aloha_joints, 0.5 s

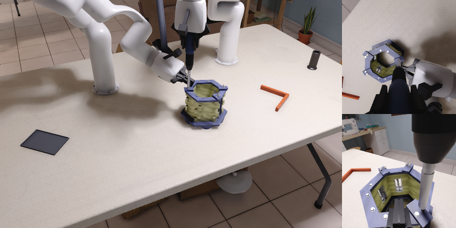R joints 92 -33 -63 166 -171 40 151, 378 -67 916, 73 58 -36, 59 -80 -11, 0. L joints 30 15 24 81 -6 85 11, 415 -85 1099, 0 1 -100, -68 -73 0, 34. Camera 1307 -566 1572, -72 33 -62, 42 91 0
[0.520, 0.268, 0.420, 1.409, -0.108, 1.488, 0.184, 0.38, 1.613, -0.581, -1.107, 2.904, -2.988, 0.692, 2.629, 0.00]

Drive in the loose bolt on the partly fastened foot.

[0.520, 0.269, 0.421, 1.415, -0.108, 1.481, 0.185, 0.00, 1.625, -0.566, -1.123, 2.905, -2.987, 0.685, 2.639, 0.00]
